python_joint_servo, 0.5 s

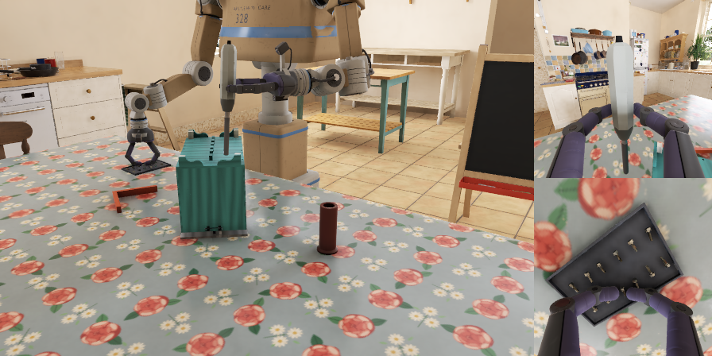R joints 13 0 7 66 8 -79 27, 373 -323 0, 0 0 -100, 74 -67 0, 9, tips 0 -13 129, 0 12 130. L joints 23 22 22 73 -52 1 106, 604 363 367, 91 -42 1, -42 -91 0, 23, tips 0 20 145, 0 -19 146. Torso joints 638. Base. Camera 1268 1015 494, -72 -61 -33, -64 77 -1
right.servo_j([0.229, 0.003, 0.124, 1.159, 0.139, -1.378, 0.477])
right.gripper.move(0.009)
right.move_thumb(0.000, -0.013, 0.129)
right.move_index(0.000, 0.012, 0.130)
left.servo_j([0.395, 0.379, 0.376, 1.271, -0.915, 0.022, 1.848])
left.gripper.move(0.023)
left.move_thumb(0.000, 0.020, 0.145)
left.move_index(0.000, -0.019, 0.146)
torso.move(0.638)
base.move(0.000, 0.000, 0.000)

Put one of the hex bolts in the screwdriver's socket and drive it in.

right.servo_j([0.229, 0.003, 0.124, 1.157, 0.139, -1.377, 0.477])
right.gripper.move(0.001)
right.move_thumb(0.000, -0.009, 0.131)
right.move_index(0.000, 0.008, 0.131)
left.servo_j([0.395, 0.378, 0.376, 1.274, -0.916, 0.021, 1.850])
left.gripper.move(0.008)
left.move_thumb(0.000, -0.006, 0.133)
left.move_index(0.000, 0.020, 0.124)
